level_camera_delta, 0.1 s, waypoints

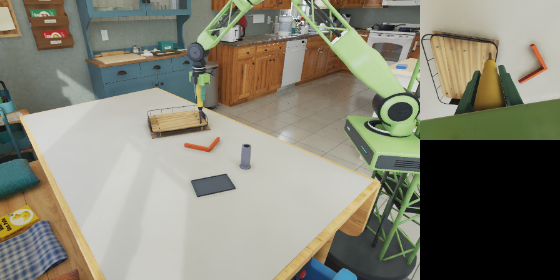R -53 429 1271, 1 100 1, 66 0 -76, 34. Base. Camera 600, 0 47 89, 100 1 0

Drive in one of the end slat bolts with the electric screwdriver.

R500505500500500501466 B500500500
